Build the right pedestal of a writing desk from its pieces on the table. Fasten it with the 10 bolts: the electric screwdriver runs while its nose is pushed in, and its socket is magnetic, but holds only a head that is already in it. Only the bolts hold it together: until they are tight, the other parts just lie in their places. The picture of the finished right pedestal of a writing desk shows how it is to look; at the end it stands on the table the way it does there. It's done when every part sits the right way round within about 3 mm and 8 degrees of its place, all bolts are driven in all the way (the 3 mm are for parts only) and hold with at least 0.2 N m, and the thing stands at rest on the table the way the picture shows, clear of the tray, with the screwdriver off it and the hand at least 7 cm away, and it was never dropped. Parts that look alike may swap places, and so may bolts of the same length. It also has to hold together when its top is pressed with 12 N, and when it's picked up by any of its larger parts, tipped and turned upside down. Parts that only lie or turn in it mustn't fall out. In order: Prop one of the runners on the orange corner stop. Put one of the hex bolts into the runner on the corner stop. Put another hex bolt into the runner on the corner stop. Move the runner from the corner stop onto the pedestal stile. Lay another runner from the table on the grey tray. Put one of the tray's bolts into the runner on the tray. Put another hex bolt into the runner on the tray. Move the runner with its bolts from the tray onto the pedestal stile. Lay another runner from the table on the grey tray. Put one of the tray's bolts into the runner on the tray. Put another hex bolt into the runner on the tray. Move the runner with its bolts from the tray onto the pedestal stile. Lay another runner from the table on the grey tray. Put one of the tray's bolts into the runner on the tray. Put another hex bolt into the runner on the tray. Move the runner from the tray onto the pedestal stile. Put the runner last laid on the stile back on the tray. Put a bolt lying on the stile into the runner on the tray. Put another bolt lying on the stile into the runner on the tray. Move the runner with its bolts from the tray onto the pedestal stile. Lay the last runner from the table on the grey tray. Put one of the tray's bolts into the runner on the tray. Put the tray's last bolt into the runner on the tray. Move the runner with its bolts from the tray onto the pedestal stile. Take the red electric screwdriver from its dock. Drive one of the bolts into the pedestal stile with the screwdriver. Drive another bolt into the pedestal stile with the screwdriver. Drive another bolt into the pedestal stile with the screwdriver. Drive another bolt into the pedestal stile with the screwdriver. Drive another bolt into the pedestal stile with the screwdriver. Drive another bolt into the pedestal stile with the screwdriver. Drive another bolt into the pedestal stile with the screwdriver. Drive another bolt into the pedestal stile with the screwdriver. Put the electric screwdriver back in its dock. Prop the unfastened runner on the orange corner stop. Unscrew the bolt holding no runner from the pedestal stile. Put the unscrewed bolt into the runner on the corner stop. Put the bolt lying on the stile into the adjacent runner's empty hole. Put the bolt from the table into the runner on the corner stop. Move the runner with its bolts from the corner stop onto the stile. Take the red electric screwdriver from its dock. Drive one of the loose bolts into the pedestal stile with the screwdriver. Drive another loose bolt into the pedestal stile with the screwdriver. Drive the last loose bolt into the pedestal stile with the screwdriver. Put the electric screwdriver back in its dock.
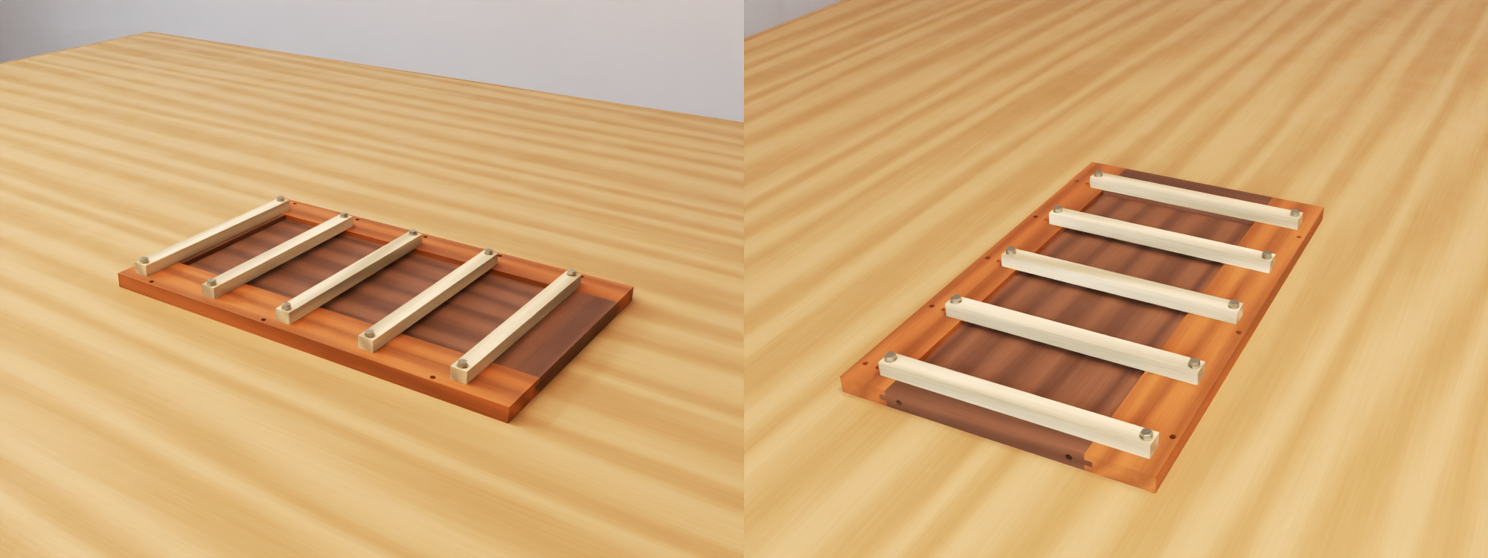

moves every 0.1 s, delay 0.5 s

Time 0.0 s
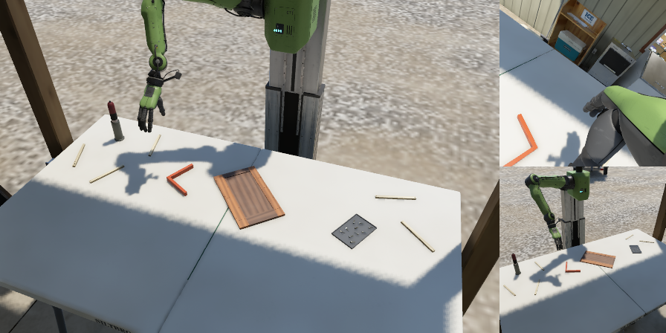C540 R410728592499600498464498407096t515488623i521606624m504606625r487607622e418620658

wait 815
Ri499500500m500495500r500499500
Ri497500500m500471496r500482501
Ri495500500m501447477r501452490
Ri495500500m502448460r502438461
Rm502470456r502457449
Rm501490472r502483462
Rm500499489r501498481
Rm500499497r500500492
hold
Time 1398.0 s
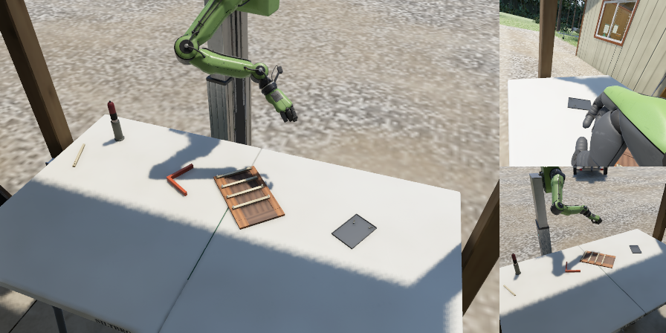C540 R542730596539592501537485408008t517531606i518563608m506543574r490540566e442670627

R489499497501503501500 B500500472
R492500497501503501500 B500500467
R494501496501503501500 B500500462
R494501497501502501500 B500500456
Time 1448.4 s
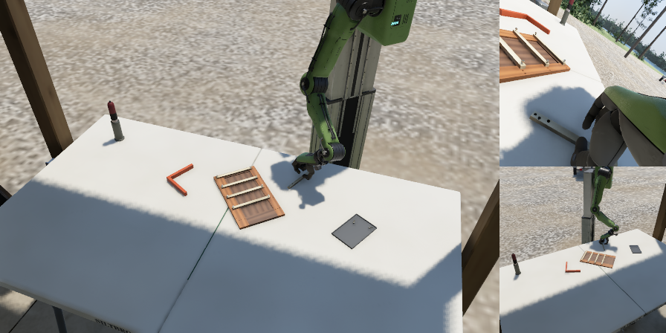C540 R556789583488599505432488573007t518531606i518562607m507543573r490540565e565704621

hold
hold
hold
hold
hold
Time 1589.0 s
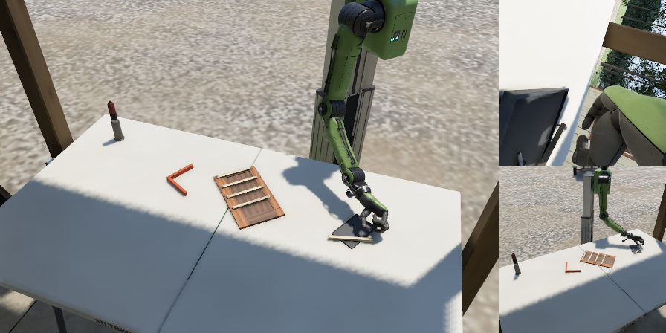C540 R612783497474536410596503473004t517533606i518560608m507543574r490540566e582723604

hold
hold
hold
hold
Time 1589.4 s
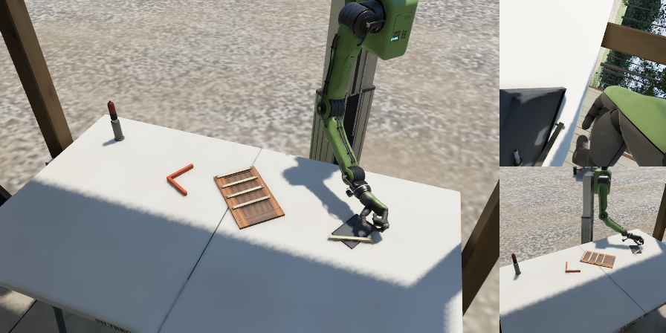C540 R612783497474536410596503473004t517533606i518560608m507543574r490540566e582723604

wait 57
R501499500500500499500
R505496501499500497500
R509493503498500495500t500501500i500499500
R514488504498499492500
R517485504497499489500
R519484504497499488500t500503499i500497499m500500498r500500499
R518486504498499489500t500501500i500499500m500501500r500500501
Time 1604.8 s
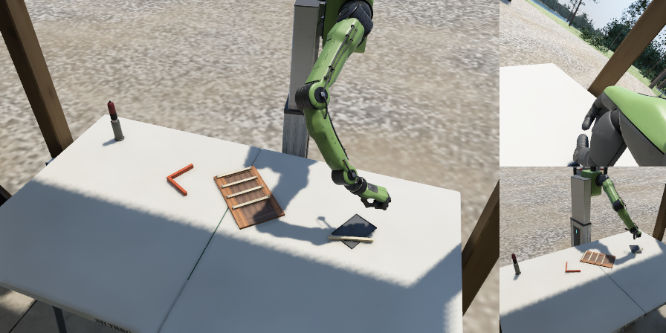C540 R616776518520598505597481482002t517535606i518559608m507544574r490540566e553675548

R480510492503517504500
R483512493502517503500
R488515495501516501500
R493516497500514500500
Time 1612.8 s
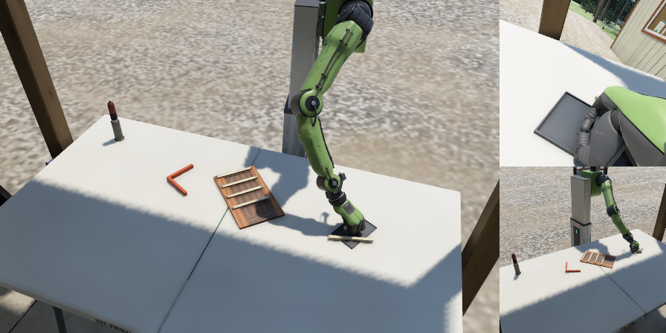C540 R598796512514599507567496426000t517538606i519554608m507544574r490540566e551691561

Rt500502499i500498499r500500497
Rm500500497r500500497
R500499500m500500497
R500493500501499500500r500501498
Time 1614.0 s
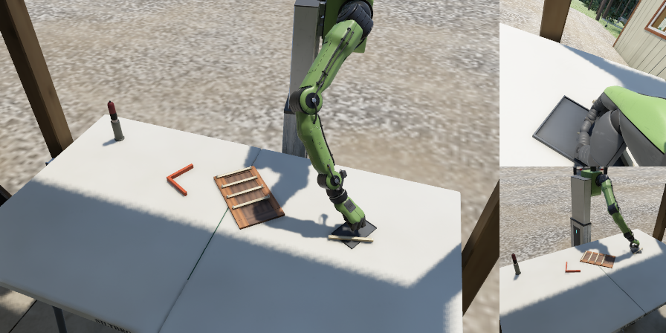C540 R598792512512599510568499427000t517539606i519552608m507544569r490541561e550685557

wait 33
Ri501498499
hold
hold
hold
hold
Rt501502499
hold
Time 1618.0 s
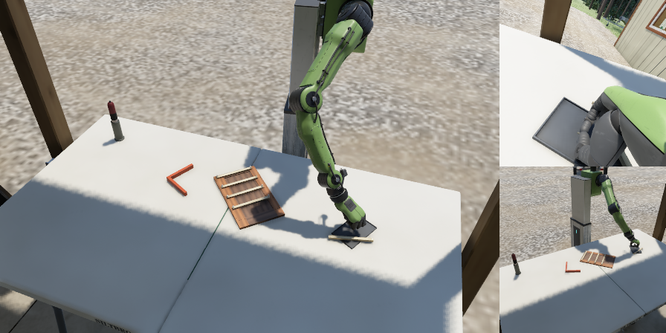C540 R598791512512599510568499427000t517539606i520552608m507544568r490541561e550684557

hold
hold
hold
hold
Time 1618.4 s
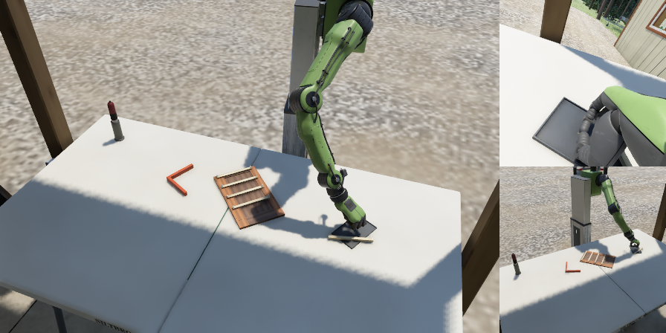C540 R598791512512599510568499427000t517539606i520551608m507544568r490541561e550684557

hold
hold
hold
hold
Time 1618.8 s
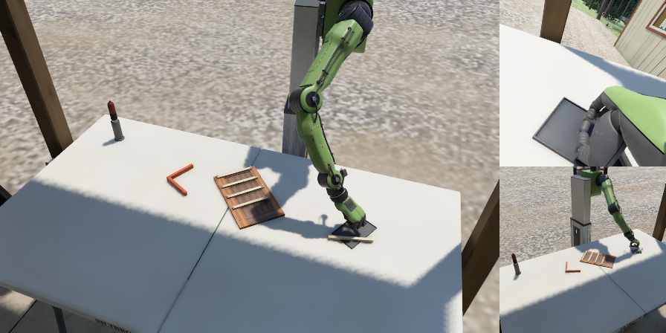C540 R598791512512599510568499427000t518539606i520551608m507544568r490541561e550684557

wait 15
Rt501502500
hold
Ri500498498
hold
R501499501500498500500
R502497503499495500500
R503495505498490500500
R504493507498486499500
R505492509498484499500
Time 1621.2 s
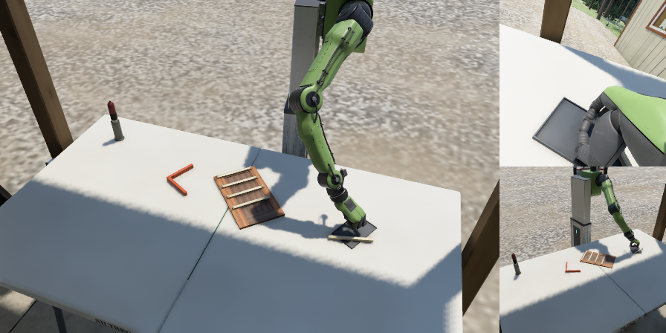C540 R598791512512599510568499427000t518539606i520552608m507544568r490541561e550684557

R505491510497483499500t500501499
R505491511497482498500
R506491511496482498500
R506491511496482497500
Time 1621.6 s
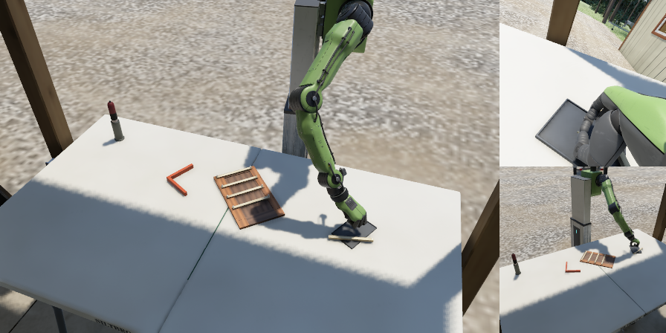C540 R599790514511599509576498435000t518539606i520552608m507544568r490541561e549682556

R505491511496483497500
R505490512496483497500
R505490512496483496500
R504490512496483495500
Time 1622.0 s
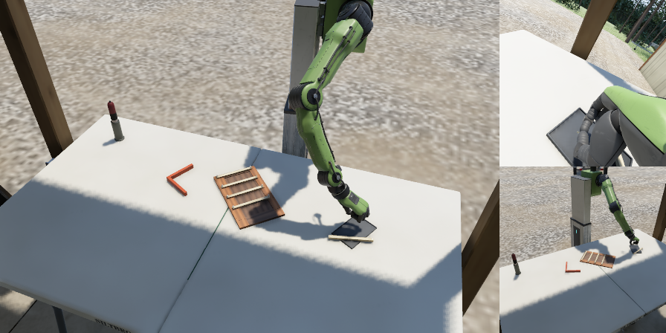C540 R602786518511599507590493457000t518539606i520552608m507544568r490541561e549679554

R504490513496483495500
R505490512496484495500
R504490511496485496500
R503492509497488496500
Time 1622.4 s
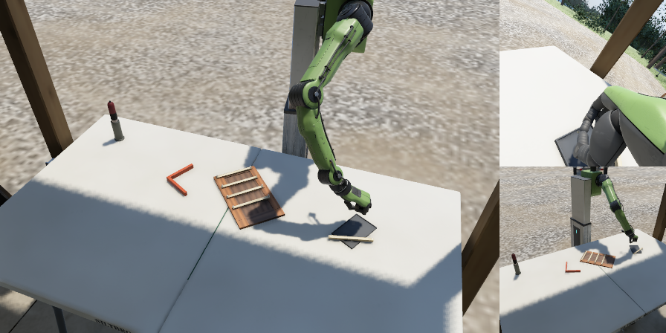C540 R604782523514599504598487482000t518539606i520552608m507544568r490541561e549676552

R503494506498492497500i500498499
R501497504499496498500
Rt499502499
R500500500500500500500
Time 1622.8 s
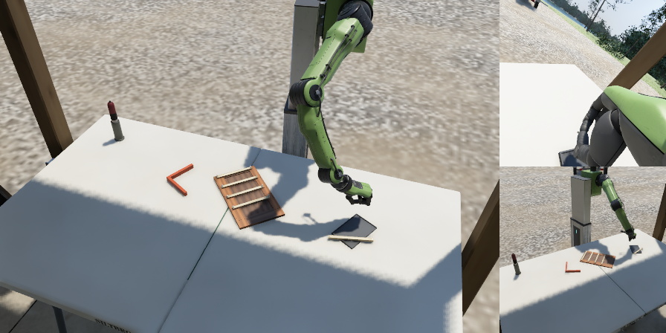C540 R607778529521598502598479508000t518539606i520552608m507544568r490541561e549674550

hold
hold
hold
hold
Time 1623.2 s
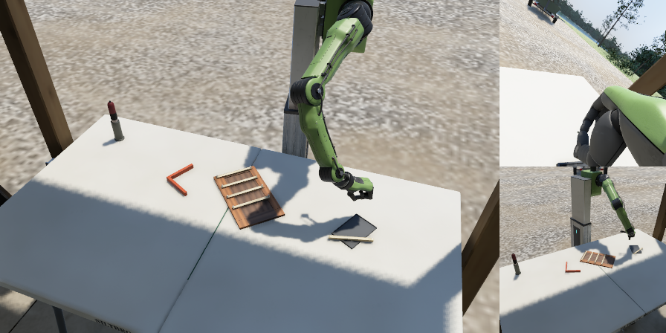C540 R608776531524597502595476519000t518539606i519552608m507544568r490541561e549673550

B501500501
R501499501 B503500502
R502499501500499500500 B504500503
R503499501 B504500504
B505500505
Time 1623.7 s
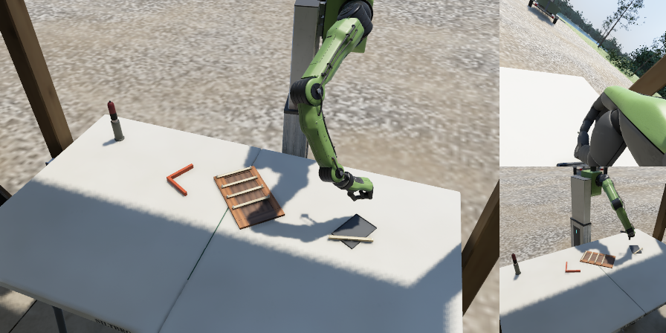C540 R608776531524597502595476519000t518539606i519552608m507544568r490541561e550673550

R501499501 B507500506
B508500507
R502500500 B508500507
R502500500 B509500508
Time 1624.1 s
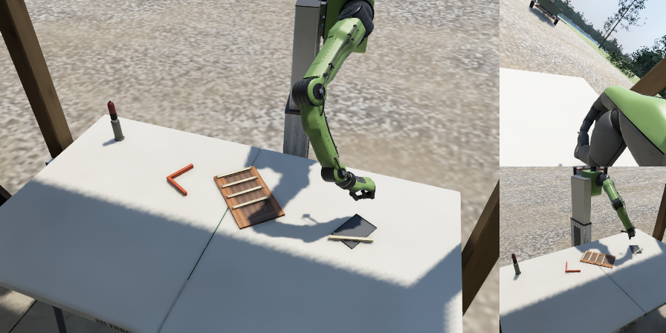C540 R611776531524597502595476520000t518539606i519552608m507544568r490541561e552673549

R502499501 B510500508
R502499501500499500500 B511500509
B512500510
R501500500 B512500511
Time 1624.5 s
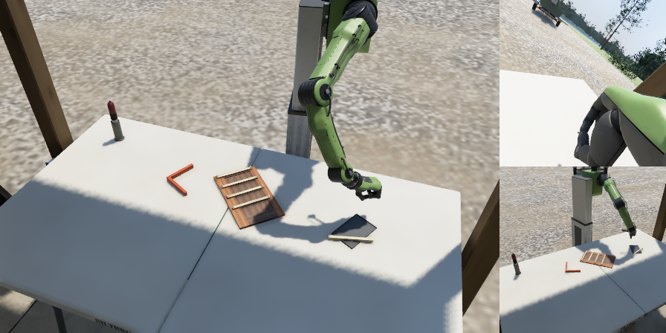C540 R617776531524597503595476522000t518539606i519552608m507544568r490541561e557672548

R502500500 B513500511
B514500511
R501499501 B515500512
B515500513
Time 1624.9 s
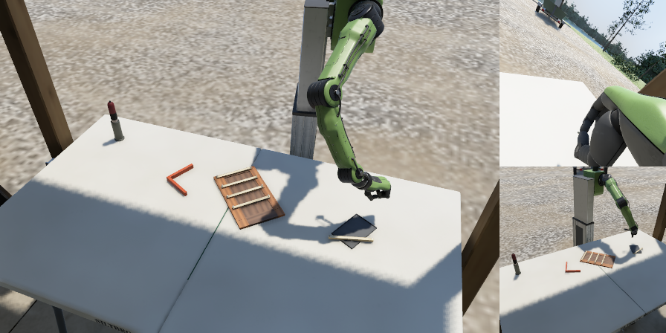C540 R625775531524597503594476525000t518539606i519552608m507544568r490541561e565672545

R502500501 B515500513
R502500501499500500500 B515500513
B516500514
R500499500 B517500515
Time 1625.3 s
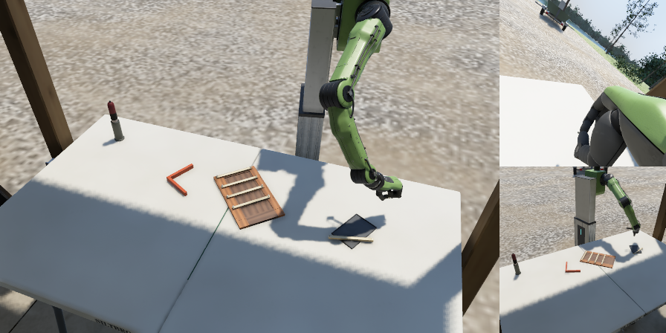C540 R636775531524597504593476529000t518539606i519552608m507544568r490541561e575672543

R501499500 B517500515
R501499500500500500500 B517500514
B517500514
B517500515
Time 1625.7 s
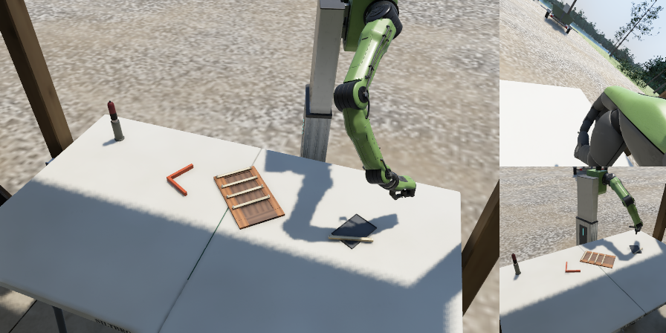C540 R648775532524597505591476533000t518539606i519552608m507544568r490541561e587672541

B517500515
R500500501 B517500514
B517500514
B517500515
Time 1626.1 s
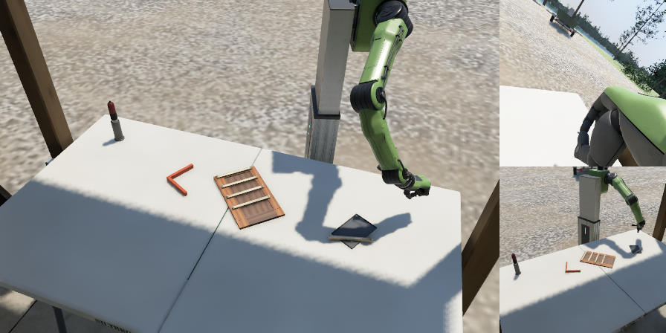C540 R661775533523597506590476537000t518539606i519552608m507544568r490541561e599672540

B517500515
B516500514
B516500513
R499500500 B516500513
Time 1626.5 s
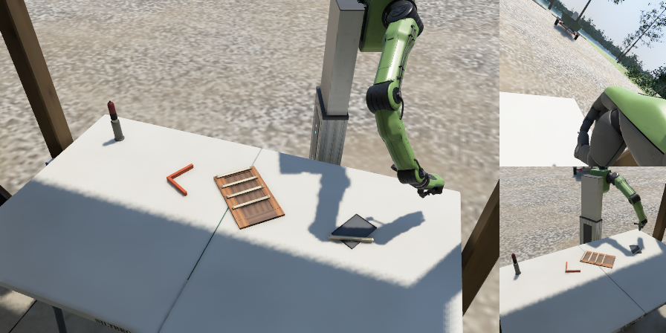C540 R674775535523597507588476541000t518539606i519552608m507544568r490541561e612672539

B515500513
R499500500 B514500512
B514500511
R499500499 B513500511
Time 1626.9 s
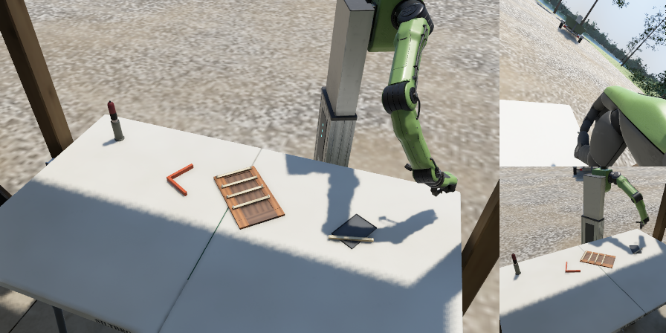C540 R686775537523597508586476544000t518539606i519552608m507544568r490541561e624672539

R499500499 B512500511
B512500510
R499500500 B512500509
R499500500 B510500509
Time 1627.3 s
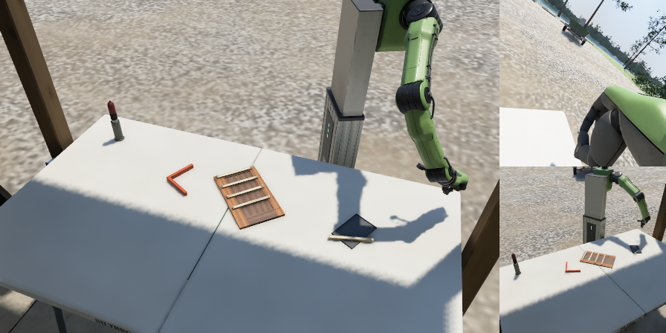C540 R697775540523597509585476547000t518539606i519552608m507544568r490541561e634672539

R499500499 B509500508
R498500499 B508500507
R498501499500501500500 B508500506
R498501499 B507500505
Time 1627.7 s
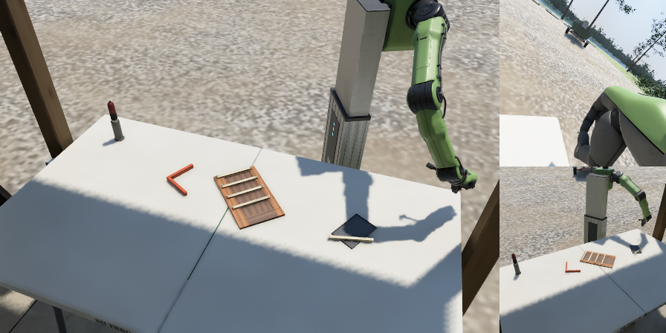C540 R705775542522597509583476550000t518539606i519552608m507544568r490541561e643672539

B506500504
R499500500 B504500504
R498500500 B503500503
R497500499 B503500502
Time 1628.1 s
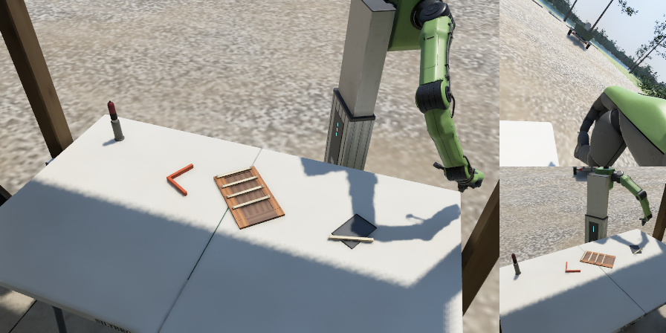C540 R711776543522597510582476552000t518539606i519552608m507544568r490541561e649672540

hold
R499500499500501500500
R499500499
R498500500 B500500499
